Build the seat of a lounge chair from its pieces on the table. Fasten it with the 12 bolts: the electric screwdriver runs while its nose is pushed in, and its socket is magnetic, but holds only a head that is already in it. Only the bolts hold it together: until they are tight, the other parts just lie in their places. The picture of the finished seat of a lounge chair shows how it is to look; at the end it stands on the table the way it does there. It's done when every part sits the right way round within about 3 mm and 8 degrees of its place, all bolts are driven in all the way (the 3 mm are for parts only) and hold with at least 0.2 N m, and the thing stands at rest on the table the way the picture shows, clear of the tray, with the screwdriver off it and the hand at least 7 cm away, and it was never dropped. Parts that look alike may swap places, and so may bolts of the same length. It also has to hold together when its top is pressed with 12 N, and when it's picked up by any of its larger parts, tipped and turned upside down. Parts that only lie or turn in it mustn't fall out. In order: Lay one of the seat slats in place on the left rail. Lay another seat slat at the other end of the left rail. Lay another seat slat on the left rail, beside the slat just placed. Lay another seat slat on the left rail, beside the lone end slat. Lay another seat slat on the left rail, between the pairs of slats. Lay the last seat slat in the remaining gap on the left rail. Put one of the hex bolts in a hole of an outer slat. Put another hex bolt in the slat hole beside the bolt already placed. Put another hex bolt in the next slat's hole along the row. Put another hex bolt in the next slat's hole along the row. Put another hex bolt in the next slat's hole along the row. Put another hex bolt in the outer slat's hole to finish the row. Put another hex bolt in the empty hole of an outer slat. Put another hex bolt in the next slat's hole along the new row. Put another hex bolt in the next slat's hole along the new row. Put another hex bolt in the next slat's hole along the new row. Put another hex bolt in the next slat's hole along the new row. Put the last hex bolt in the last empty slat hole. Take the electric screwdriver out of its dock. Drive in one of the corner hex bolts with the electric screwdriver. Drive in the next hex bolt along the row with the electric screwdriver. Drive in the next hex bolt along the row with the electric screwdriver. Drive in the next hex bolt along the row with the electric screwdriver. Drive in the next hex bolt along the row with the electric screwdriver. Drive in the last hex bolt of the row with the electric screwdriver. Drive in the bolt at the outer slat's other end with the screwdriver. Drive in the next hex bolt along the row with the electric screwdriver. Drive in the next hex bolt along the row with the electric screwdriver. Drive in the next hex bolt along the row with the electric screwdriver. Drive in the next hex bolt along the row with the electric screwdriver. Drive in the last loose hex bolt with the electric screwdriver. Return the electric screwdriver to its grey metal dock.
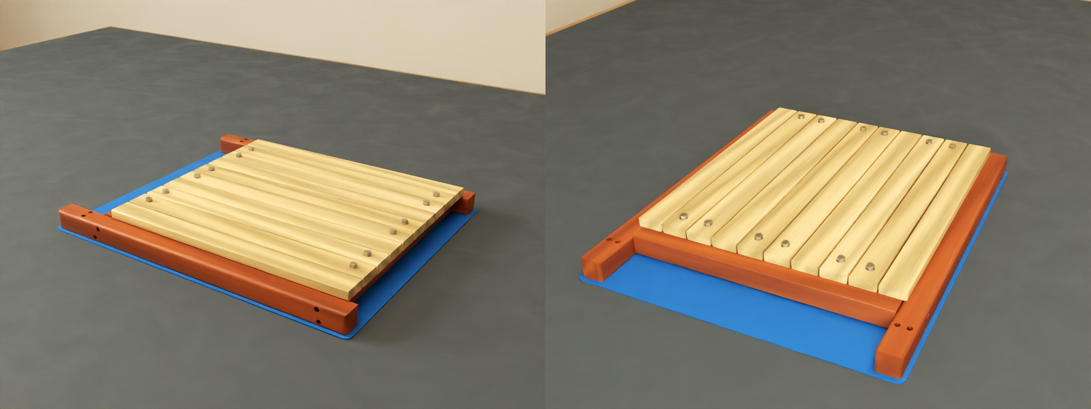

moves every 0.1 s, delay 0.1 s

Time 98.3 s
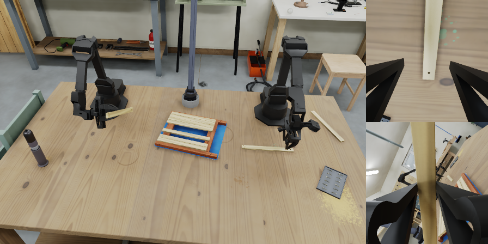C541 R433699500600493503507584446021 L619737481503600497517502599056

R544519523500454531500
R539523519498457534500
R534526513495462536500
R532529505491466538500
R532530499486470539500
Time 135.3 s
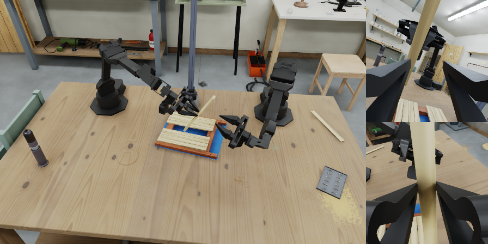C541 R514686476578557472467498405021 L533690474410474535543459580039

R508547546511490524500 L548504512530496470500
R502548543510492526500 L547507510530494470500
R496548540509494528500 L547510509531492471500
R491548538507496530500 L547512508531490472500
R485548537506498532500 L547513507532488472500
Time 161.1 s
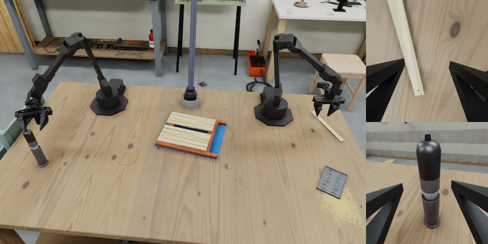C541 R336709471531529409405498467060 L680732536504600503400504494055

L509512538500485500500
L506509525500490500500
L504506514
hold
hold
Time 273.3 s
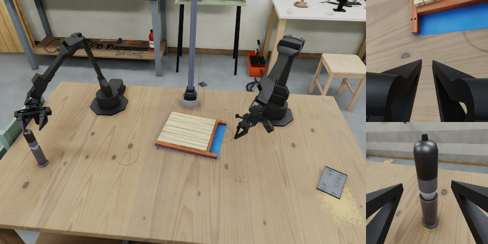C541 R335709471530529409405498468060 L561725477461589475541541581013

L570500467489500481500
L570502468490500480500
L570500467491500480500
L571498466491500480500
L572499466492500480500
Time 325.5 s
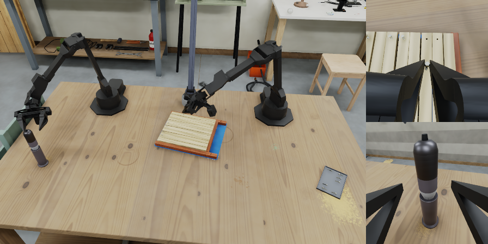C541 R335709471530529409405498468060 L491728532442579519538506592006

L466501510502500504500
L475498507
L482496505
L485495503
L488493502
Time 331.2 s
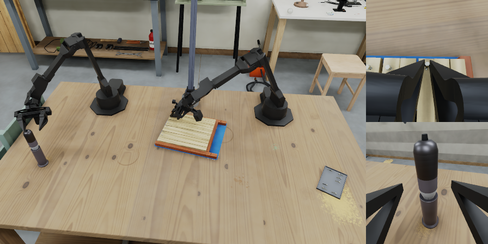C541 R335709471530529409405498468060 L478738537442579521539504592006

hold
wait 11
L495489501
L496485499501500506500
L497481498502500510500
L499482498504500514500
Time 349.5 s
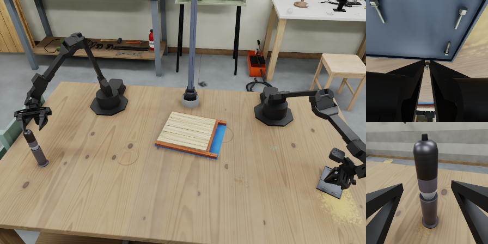C541 R335709471530529409405498468060 L645741436460587529440499420006

L439472527487516503500
L434474528486519503500
L432475526484522504500
L431476525484524504500
L432478524483525505500
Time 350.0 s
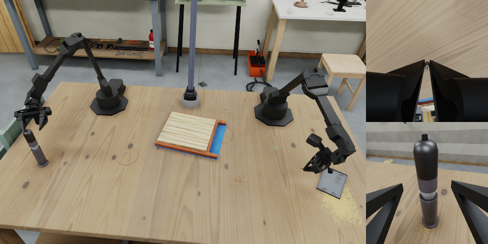C541 R335709471530529409405498468060 L622736447462589526423486438006

L432480526483526506500
L432480527482528507500
L432480530482529507500
L432479531481530507500
L434479532481530508500
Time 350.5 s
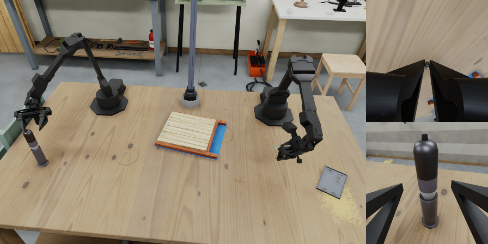C541 R335709471530529409405498468060 L595732458464591522408470475006

L435480532481531509500
L436481533481532510500
L436482536481532510500
L437483539481533510500
L438484541481533511500
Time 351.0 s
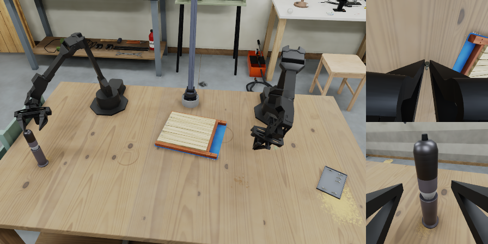C541 R335709471530529409405498468060 L570728471463591517412460524006

L439485542481533511500
L441485544481533512500
L442485545482533512500
L443485548482533513500
L445486549482533513500
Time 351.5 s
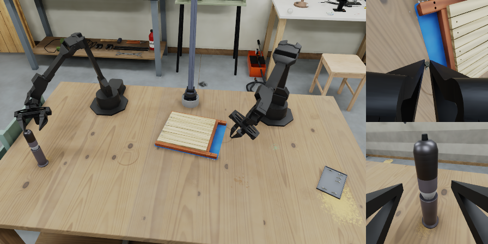C541 R335709471530529409405498468060 L547726488458590515440460569006

L446490552483532513500
L447494554484532512500
L446492553484531513500
L444488552483531514500
L443489551484530515500
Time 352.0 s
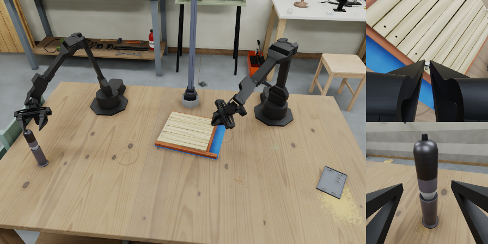C541 R335709471530529409405498468060 L526725508452586516483473595006

L442491551484529515500
L441494550485527514500
L441497550486525514500
L439499548488523513500
L438500543489520513500
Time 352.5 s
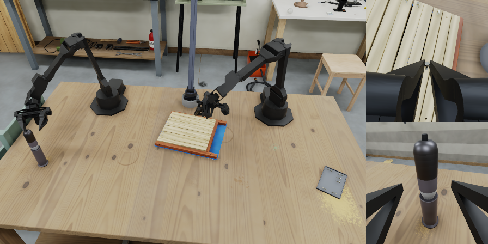C541 R335709471530529409405498468060 L508726526446582519521491597006

L442501534492516511500
L448502526494512509500
L459501516496507507500
L469500510
L478497505
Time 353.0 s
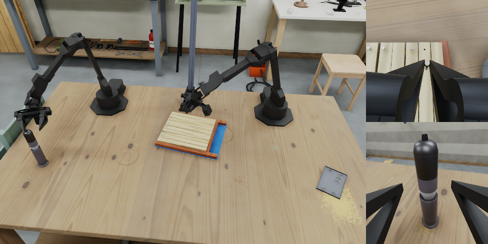C541 R335709471530529409405498468060 L488731540443579523543505590006

L483495503500501504500
L487493502
L489492502
hold
hold
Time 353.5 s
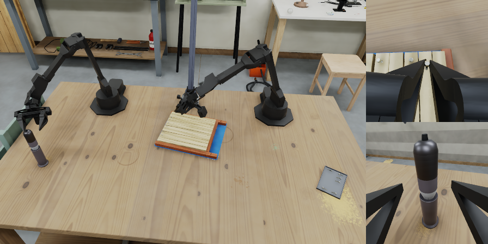C541 R335709471530529409405498468060 L484733540442578523543505590006

hold
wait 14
L491490502
L489493503
L486495505
L485497506
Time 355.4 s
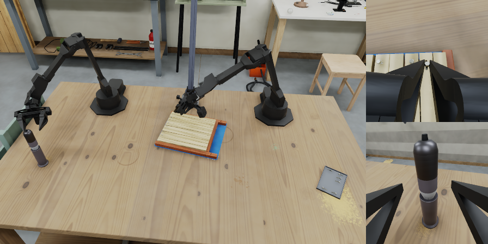C541 R335709471530529409405498468060 L483734540442578523543505590006

L486497506
L487495505
L489494504
L490493503
hold
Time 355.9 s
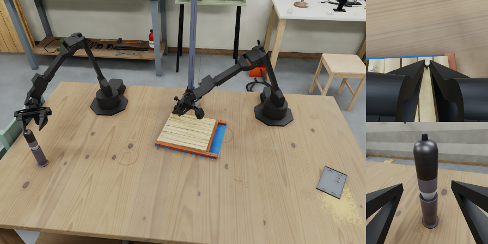C541 R335709471530529409405498468060 L481737542442578523544506590006

L492491502
L493492501
L493492501
L493492501
L492492501
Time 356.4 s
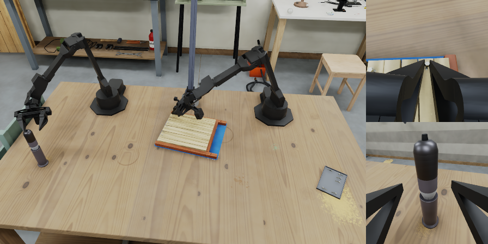C541 R335709471530529409405498468060 L480737542442578523543505590006

hold
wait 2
L493490501
L494490501499501502500
L494491502
hold
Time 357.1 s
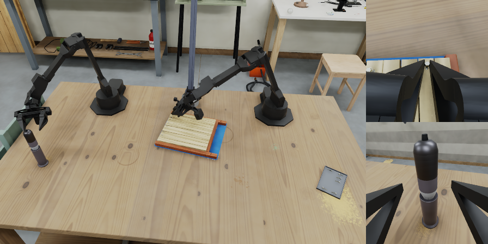C541 R335709471530529409405498468060 L480738542442578523544505590006

L495492502499501502500
hold
hold
hold
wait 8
L495491501
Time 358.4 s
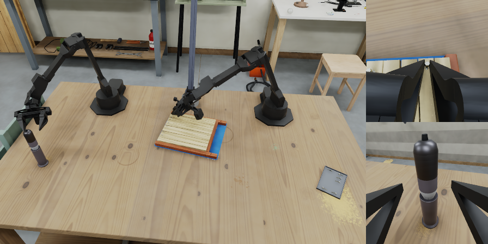C541 R335709471530529409405498468060 L480738542442578523544506590006

L496487500501500505500
L498483498502500509500
L498483498504499513500
L499484498506499515500
L500489497507498514500
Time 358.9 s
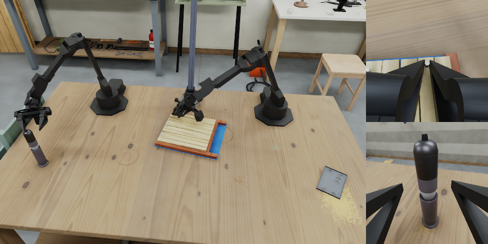C541 R335709471530529409405498468060 L480739542437573526546507589006

L500496497507497512500
L500497496
L499498496504497505500
hold
L499497497502498502514
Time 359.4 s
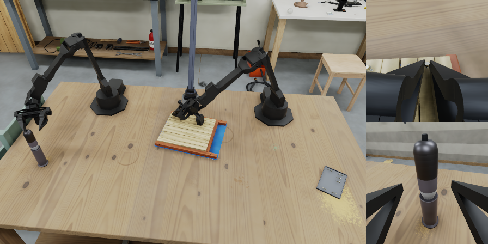C541 R335709471530529409405498468060 L481739542430565530544506590006

L499497497501499501507
L499497497500499501500
hold
L499496497
L499489497500499502500
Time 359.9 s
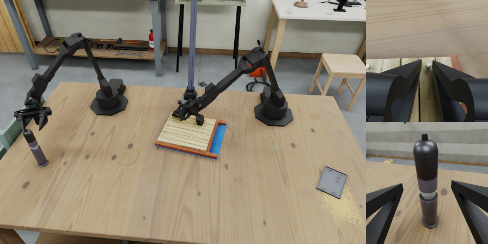C541 R335709471530529409405498468060 L481739542430564530543506590013

L500482497500500503504
L502478496
L504474494
L504472493499499504500
L503473493
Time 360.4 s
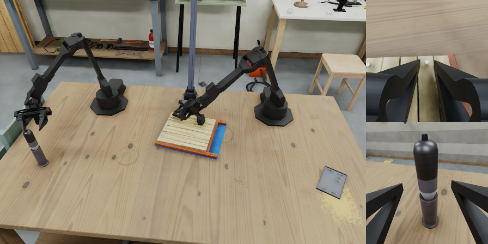C541 R335709471530529409405498468060 L482738541430565530544505590017

L502476494
hold
L499481496
hold
hold
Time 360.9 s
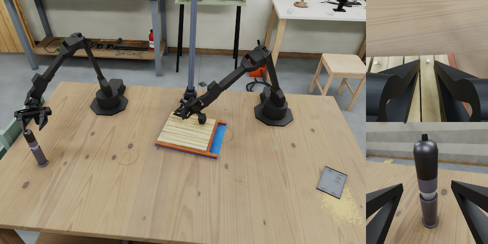C541 R335709471530529409405498468060 L484736541430564530544506590017

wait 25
L498480497
L500477497
L506471494501498503500
L514465491502496502500
L526460484504494501500
L537458477506491500500
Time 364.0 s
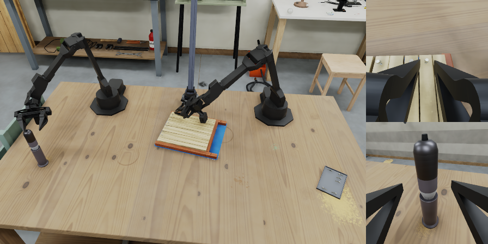C541 R335709471530529409405498468060 L486733540430565530542504591017

L544458468509488498500
L548461459511486497500
L549464453513484496500
L549468448514482495496
L548472446515480493500
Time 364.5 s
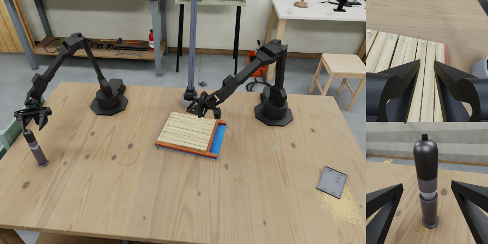C541 R335709471530529409405498468060 L504722527429565527525487596017

L548475445516480492500
L547476444515479492500
L545477443514479492500
L544481442514478492500
L545487441515477491500
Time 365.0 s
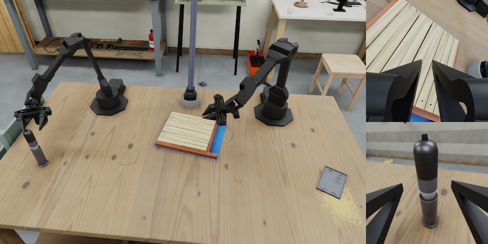C541 R335709471530529409405498468060 L523717506432569523493462592013

L548491443516476490500
L551494446516476489500
L553497449516476488500
L555498450516475488500
L558499451515475488500
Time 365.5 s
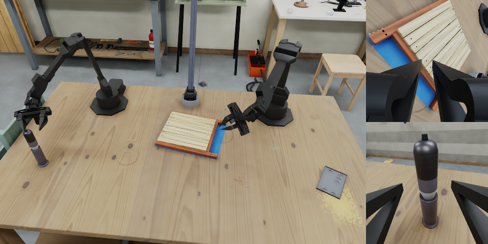C541 R335709471530529409405498468060 L544717486437575519457445572013

L561500453515474489500
L563501455515474489500
L564502457516473489500
L565503460516474489500
L565503463515474489500
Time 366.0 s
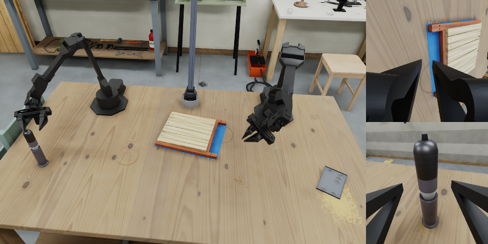C541 R335709471530529409405498468060 L568720470444581517427442535013

L565503466515474489500
L565503468514474489500
L567503470514474489500
L569504471514474489500
L571504474514474490500
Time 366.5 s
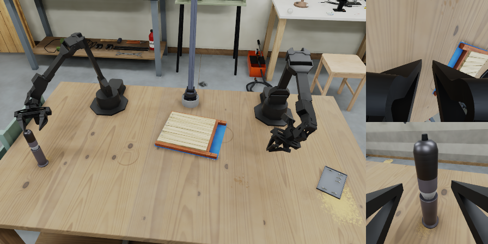C541 R335709471530529409405498468060 L594724459451585518413451493013

L573505476514474490500
L574506479514474491500
L574507480513475491500
L573508481513476491500
L573508482513476491500
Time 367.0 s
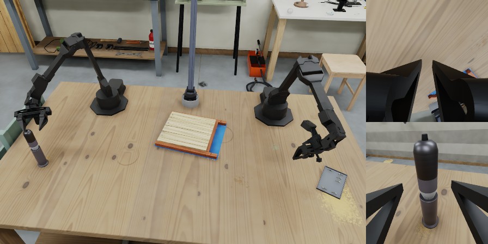C541 R335709471530529409405498468060 L622729451455587521418469453013

L572510484512477491500
L573511486512478491500
L573513485511480492500
L572513483510481493500
L567512482508484494500
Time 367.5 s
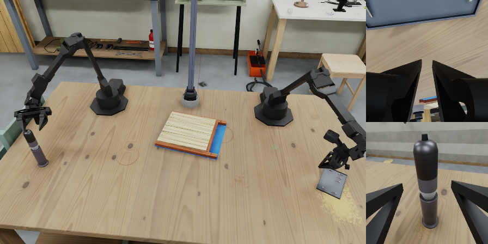C541 R335709471530529409405498468060 L647735447458587525432488428013

L559511483506488494500
L545507485504492495500
L530504487
L517499489
hold
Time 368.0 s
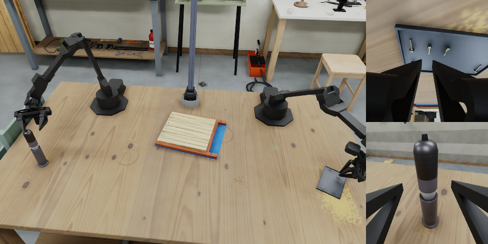C541 R335709471530529409405498468060 L668742442459587528444501417013

L505493494498499499500
L504492496
hold
hold
hold
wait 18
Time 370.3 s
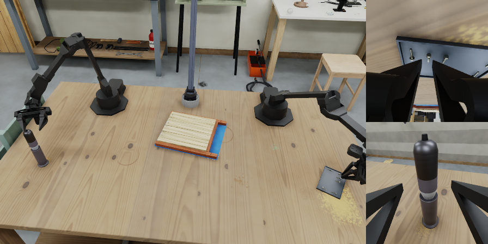C541 R335709471530529409405498468060 L669743441459587528445501417013

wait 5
L503495498498498499500
L502499500499498500500
L501502501499497500500
L501504501
L502504500
L502502499
L502501499
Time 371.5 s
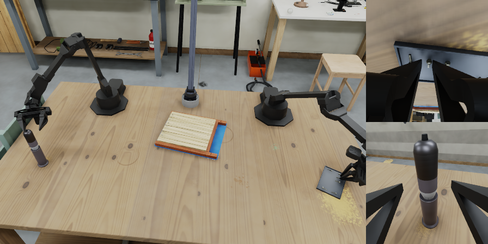C541 R335709471530529409405498468060 L669747441459587528446501416013

hold
hold
L502498499499499499487
hold
hold
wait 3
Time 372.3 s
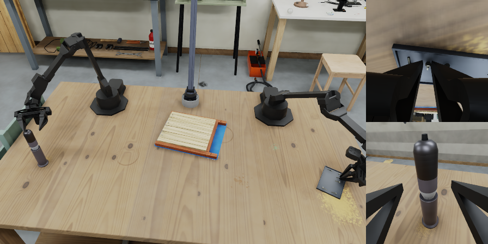C541 R335709471530529409405498468060 L669747441458587527447501415006

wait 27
L502497499
L502487497497500498500
L501475495495500498500
L496469497495501498500
L489465500494502499500
L477463502492505500500
L463466502490510501500
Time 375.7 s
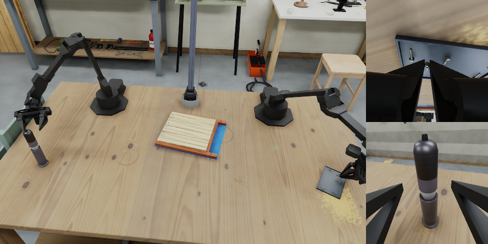C541 R335709471530529409405498468060 L668744442458587526446500416006

L448468502487515502500
L437470503484519503500
L430472503481523504500
L427474504479525505500
L426476504478527505500
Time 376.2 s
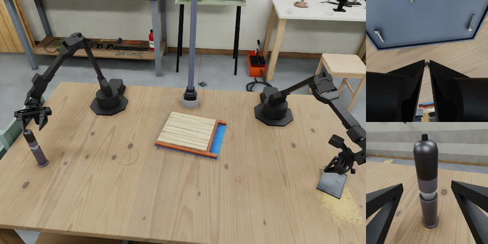C541 R335709471530529409405498468060 L644737445459589522427482434006

L426477505478527506500
L425477507477528506500
L425477509477529506500
L426477511477530506500
L427478513477530506500
